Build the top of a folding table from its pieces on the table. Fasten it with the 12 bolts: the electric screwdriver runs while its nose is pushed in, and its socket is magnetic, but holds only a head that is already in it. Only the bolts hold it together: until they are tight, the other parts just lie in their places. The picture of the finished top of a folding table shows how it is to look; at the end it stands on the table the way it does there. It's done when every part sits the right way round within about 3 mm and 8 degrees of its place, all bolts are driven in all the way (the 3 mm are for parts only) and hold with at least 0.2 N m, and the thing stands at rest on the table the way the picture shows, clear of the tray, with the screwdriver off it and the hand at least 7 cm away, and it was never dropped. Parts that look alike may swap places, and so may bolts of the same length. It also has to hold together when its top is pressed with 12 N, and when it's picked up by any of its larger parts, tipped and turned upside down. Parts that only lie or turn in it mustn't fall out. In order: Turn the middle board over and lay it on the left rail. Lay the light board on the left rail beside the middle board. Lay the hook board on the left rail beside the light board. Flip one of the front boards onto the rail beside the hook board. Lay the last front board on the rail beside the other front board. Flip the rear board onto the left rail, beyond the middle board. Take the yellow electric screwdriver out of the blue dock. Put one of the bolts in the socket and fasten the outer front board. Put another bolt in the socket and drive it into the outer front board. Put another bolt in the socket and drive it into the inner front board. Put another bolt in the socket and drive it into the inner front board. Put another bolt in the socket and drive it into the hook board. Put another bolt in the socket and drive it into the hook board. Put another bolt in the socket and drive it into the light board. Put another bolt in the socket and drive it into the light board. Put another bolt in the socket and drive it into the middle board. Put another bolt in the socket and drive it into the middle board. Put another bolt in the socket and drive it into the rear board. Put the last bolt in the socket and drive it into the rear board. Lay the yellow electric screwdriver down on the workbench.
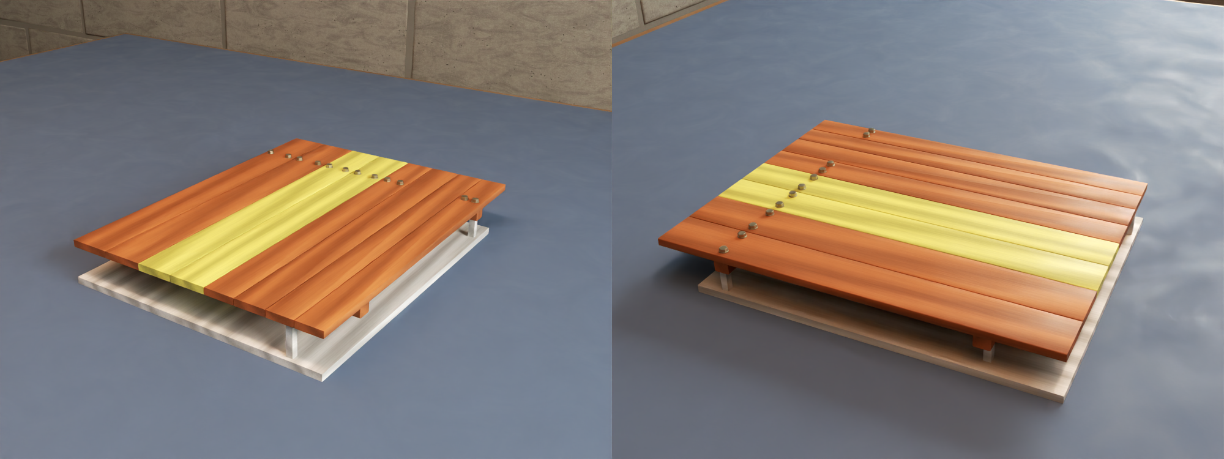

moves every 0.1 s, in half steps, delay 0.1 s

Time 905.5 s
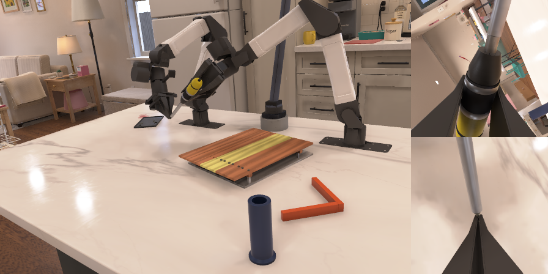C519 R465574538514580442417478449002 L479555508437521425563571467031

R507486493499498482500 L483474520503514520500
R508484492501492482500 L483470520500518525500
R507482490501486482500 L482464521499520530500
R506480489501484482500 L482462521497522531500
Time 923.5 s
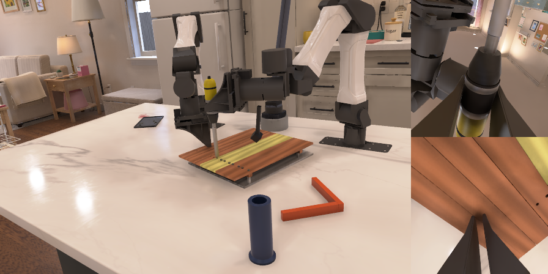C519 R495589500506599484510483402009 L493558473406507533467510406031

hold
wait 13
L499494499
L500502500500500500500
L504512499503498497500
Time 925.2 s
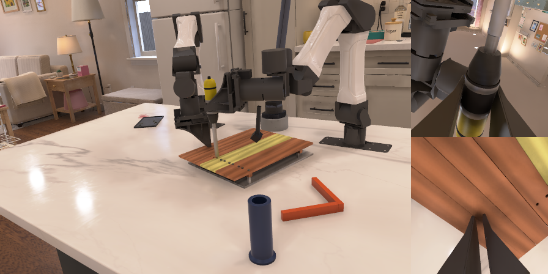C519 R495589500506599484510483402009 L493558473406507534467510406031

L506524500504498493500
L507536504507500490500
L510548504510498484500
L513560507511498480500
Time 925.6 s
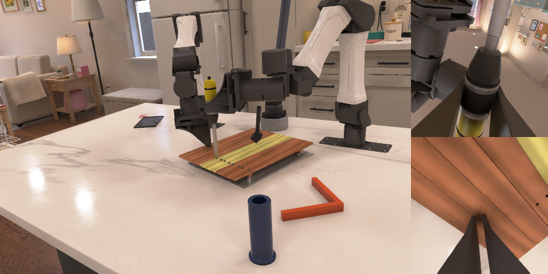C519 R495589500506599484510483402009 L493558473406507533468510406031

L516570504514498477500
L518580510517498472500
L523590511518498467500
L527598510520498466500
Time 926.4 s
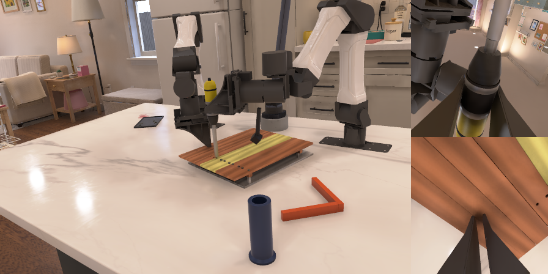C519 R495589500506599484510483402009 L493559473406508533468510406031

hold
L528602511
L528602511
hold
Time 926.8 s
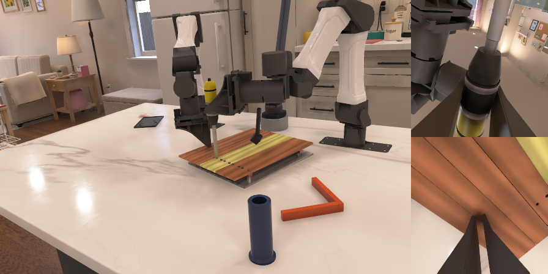C519 R495589500506599484510483402009 L493559473406508533468510406031

hold
L527604513
L527604513
hold
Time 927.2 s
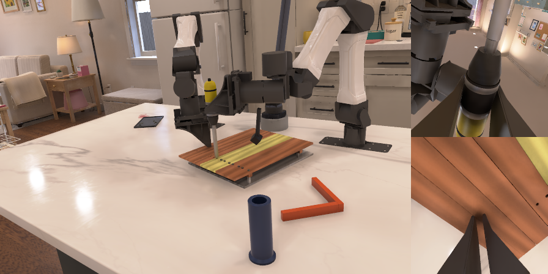C519 R495589500506599484510483402009 L493560473406508533468510406031

hold
L527604513
hold
hold
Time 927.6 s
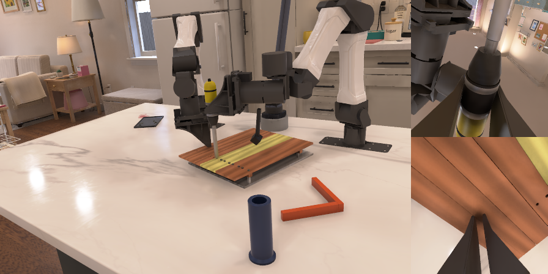C519 R495589500506599484510483402009 L493560473406508533467510406031

hold
L527604513
hold
L528604514
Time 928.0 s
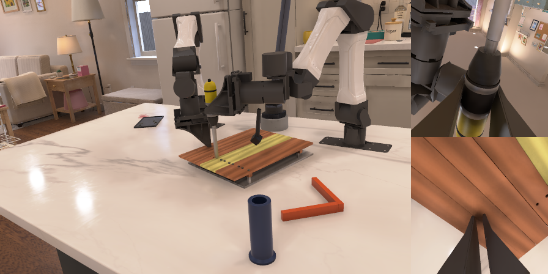C519 R495589500506599484510483402009 L493560473406508533468510406031

hold
hold
hold
hold
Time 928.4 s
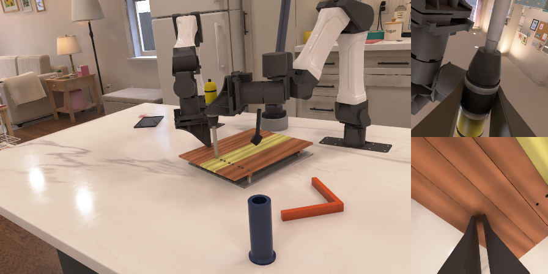C519 R495589500506599484510483402009 L493560473406507533468509406031

L527606513
hold
hold
L528606514
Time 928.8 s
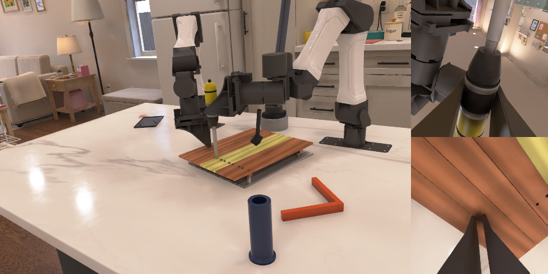C519 R495589500506599484510483402009 L493560473406507533468510406031

hold
hold
hold
hold
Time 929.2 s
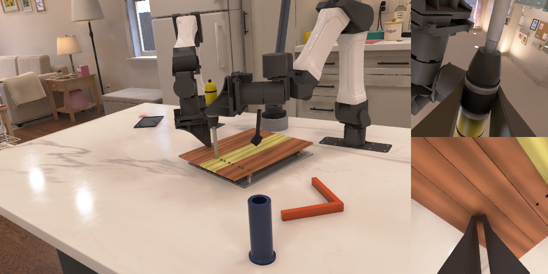C519 R495589500506599484510483402009 L493560473406507533468509406031

hold
hold
hold
hold
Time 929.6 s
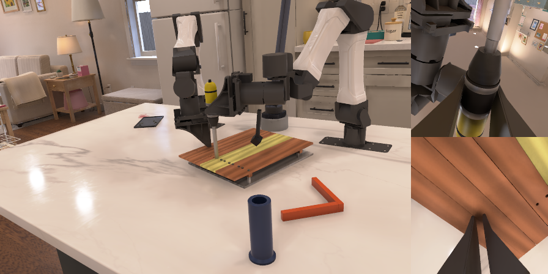C519 R495589500506599484510483402009 L493560473406507533468509406031

L527608513
hold
hold
L528606514521498462500
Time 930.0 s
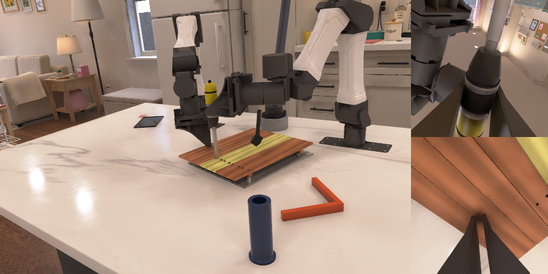C519 R495589500506599484510483402009 L493561473406507533468510406031

hold
hold
L528608514
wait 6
L525590511518498467500
L517560508514500477500
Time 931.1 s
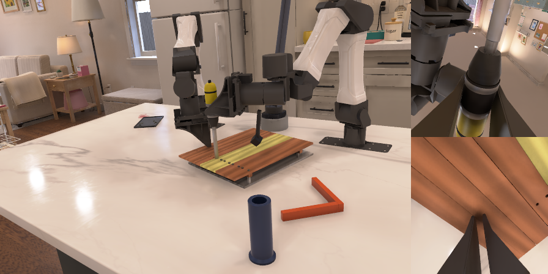C519 R495589500506599484510483402009 L493561473406507533468510406031

L510536507510500484500
L503514506504500493500
L497490500499500501500
L493468496494502508500
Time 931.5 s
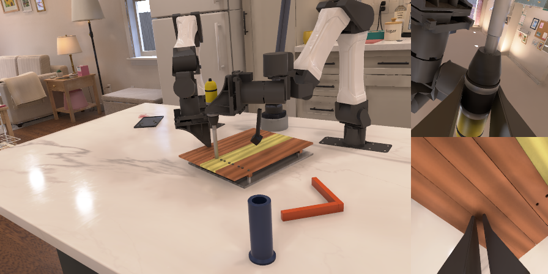C519 R495589500506599484510483402009 L493559474406506534467509406031

L492450494492502514500
L489436497487502518500
L487422499486502523500
L490410493483502528500
L489398494480502531500
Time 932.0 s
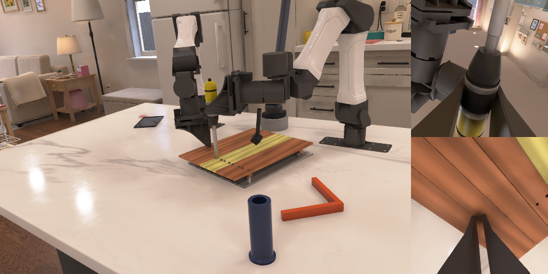C519 R495589500506599484510483402009 L493559473406506533467509406031

L486386497477504537500
L487378493475502540500
L492392500479502535500
L497422497486502523500
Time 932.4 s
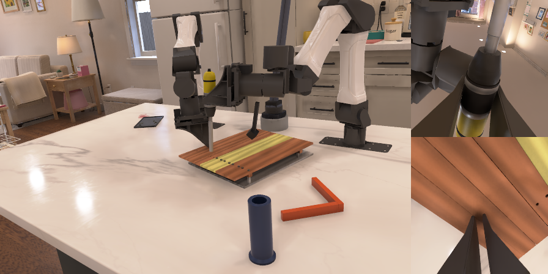C519 R495589500506599484510483402009 L492551473406499534466502406031

L499458496494500508500
L500478500499500499500
L501482499501498496500
L499472496499498501500
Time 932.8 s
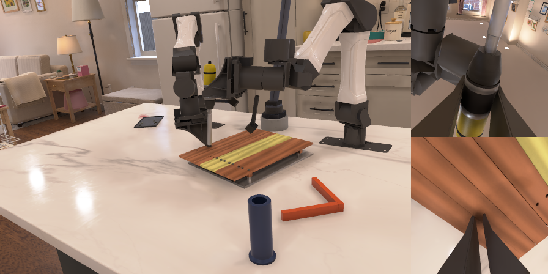C519 R495588500506599484510483402009 L492549473406500535465503406031

L496460496
hold
hold
hold
hold
hold
hold
hold
hold
hold
hold
hold
hold
hold
hold
hold
hold
hold
hold
hold
hold
hold
hold
hold
hold
hold
hold
hold
hold
hold
hold
hold
hold
hold
hold
hold
hold
hold
hold
hold
hold
hold
hold
L494452494
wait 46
R494540520
R496538518 L493450496
R497532517510500504500 L493448496
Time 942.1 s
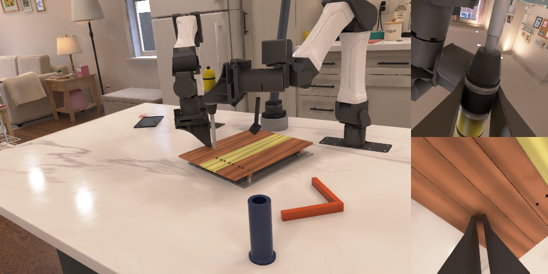C519 R495589500506599484510483402009 L493551473406505535466509406031

R497524511508500503500 L494448494489500514500
R497514508506500503500 L494446497
R494502506504500501500 L493446501
R489488506501500501500 L496446507487502516500
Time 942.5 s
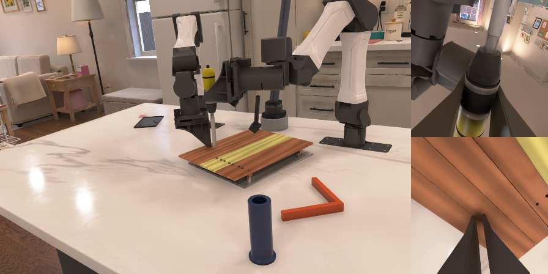C519 R495588500506598484510483402009 L493550474406505535466509406031

R477478511 L497444520482506518500
R458470517499502504500 L500438534477508523500
R436472527499504504500 L503438554472512525500
R422480538499504504505 L504444575465518527500
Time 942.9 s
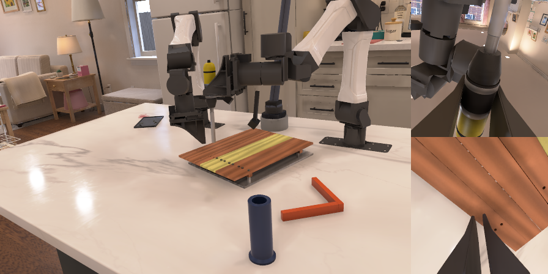C519 R489585503505599485510485402009 L494547479408504538462501408031

R410494557501502504500 L500450591459524530500
R405502569504502504500 L496458600455526534500
R407504576507504504500 L487470603453526538500
R411502581506504503500 L480480608453528541500
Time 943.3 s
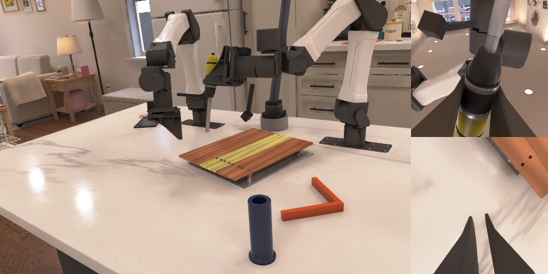C519 R471584514502599485508485401014 L494545497415505553448475418031

R414504584504504501500 L473486603455528542500
R419506586506502503500 L472492599458528545500
R427508593507502501500 L470500598460526548500
R431508598506504500500 L473504598465526550500
